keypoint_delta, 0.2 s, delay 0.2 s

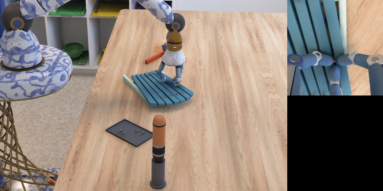R 115 869 1684, 0 100 0, 99 1 -15, 12, tips 0 -14 132, 12 7 133, -12 7 133. Base. Camera 903, 0 48 88, 100 0 0

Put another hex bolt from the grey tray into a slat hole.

R500500500496499494505499505t500500500i500500500m500500500 B500500500
